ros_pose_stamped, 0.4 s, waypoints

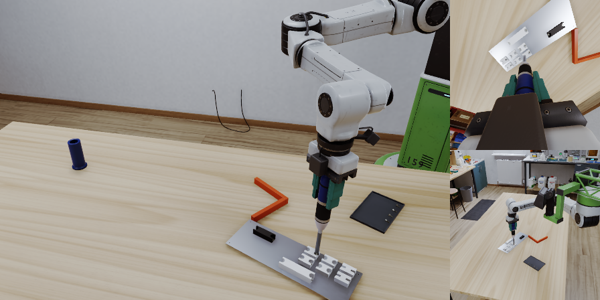R 881 126 190, 0 0 -100, -19 -98 0, 33. Base. Camera 1478 479 721, -56 -64 -53, -75 66 0
pose: {position: {x: 0.8813, y: 0.1259, z: 0.1898}, orientation: {x: -0.995, y: 0.097, z: 0.000, w: 0.002}}
gripper: {position: 0.0329}
base: {forward: 0.0000, left: 0.0000, turn_left: 0.000}

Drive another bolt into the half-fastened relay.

pose: {position: {x: 0.8817, y: 0.1270, z: 0.1863}, orientation: {x: -0.995, y: 0.097, z: 0.000, w: 0.002}}
gripper: {position: 0.0148}
